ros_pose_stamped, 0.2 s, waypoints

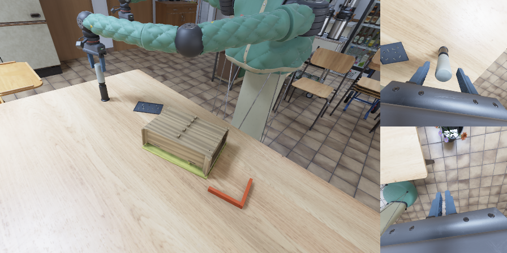R 545 -753 243, 0 1 -100, 29 -96 -1, 9. L 862 -316 194, 0 0 -100, 47 -88 0, 66. Base. Camera 1028 725 621, -48 -61 -63, -83 55 9
right_pose: {position: {x: 0.5446, y: -0.7527, z: 0.2431}, orientation: {x: -0.989, y: -0.145, z: 0.000, w: 0.004}}
right_gripper: {position: 0.0091}
left_pose: {position: {x: 0.8615, y: -0.3155, z: 0.1944}, orientation: {x: 0.970, y: 0.243, z: -0.001, w: 0.002}}
left_gripper: {position: 0.0655}
base: {forward: 0.0000, left: 0.0000, turn_left: 0.000}

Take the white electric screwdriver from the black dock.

right_pose: {position: {x: 0.5446, y: -0.7527, z: 0.2428}, orientation: {x: -0.989, y: -0.145, z: 0.001, w: 0.003}}
right_gripper: {position: 0.0095}
left_pose: {position: {x: 0.8605, y: -0.3149, z: 0.1614}, orientation: {x: 0.970, y: 0.242, z: -0.001, w: 0.002}}
